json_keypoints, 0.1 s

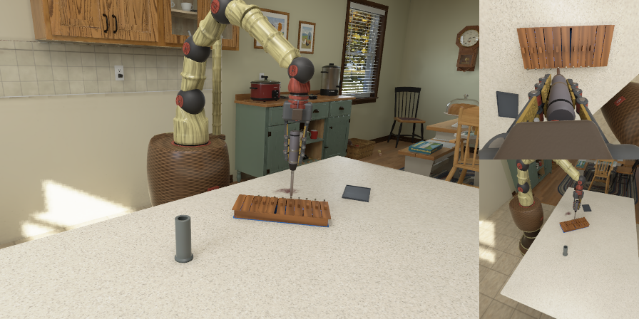R 610 36 189, -3 1 -100, -78 -63 2, 32. Base. Camera 1313 -823 474, -72 63 -27, 66 76 2
{"arm": {"points": [613.9, 34.9, 308.6, 629.8, 52.6, 188.2, 589.8, 19.9, 189.2]}, "base": [0.0, 0.0, 0.000]}

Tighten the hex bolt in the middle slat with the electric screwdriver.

{"arm": {"points": [614.2, 34.5, 309.3, 617.8, 42.1, 189.2, 602.3, 29.4, 189.6]}}
